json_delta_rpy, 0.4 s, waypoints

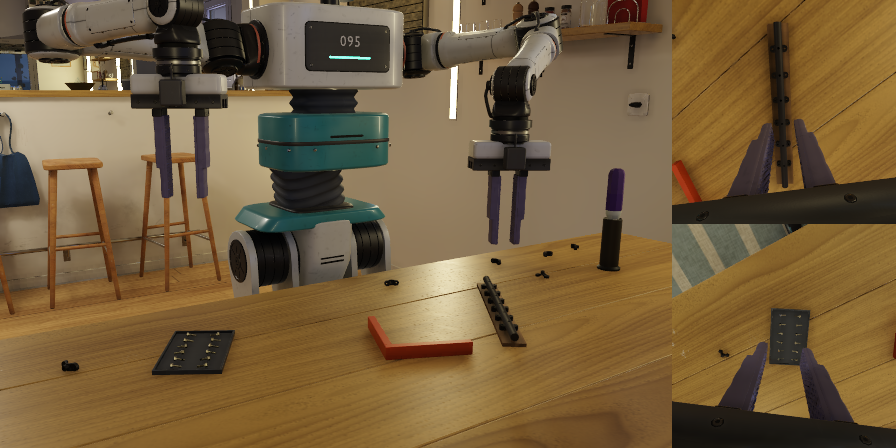R 359 -424 241, 0 0 -100, 56 83 0, 41. L 504 93 135, -1 0 -100, 51 86 0, 26. Base. Camera 1261 -707 379, -84 51 -20, 52 86 0

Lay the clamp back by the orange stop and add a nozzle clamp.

{"right": {"position": {"x": 0.8, "y": -91.2, "z": -84.7}, "rotation": {"roll": 0.0, "pitch": -0.4, "yaw": -10.9}}, "left": {"position": {"x": 1.6, "y": -7.3, "z": -83.2}, "rotation": {"roll": -0.3, "pitch": -0.3, "yaw": -5.8}}}
